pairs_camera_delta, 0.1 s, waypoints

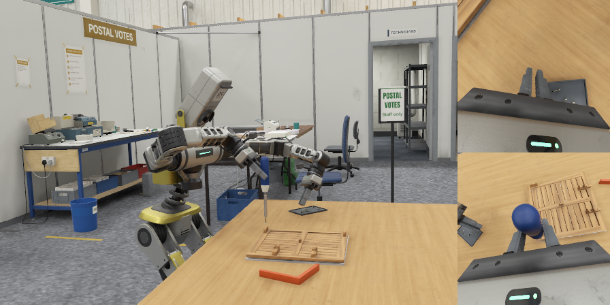R 135 84 1796, 71 70 -11, -27 12 -95, 33. L 315 214 2054, -43 88 -19, -21 11 97, 9. Base. Camera 529, -4 -99 -12

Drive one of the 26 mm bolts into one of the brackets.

R: position x=+0 y=-1 z=+0 rotation rx=+0.0 ry=+0.0 rz=-0.1 grip=-10 | L: position x=+1 y=+5 z=+11 rotation rx=+2.0 ry=+3.2 rz=-3.9 grip=+1 | base forward=-1 left=+0 turn_left=+0.0
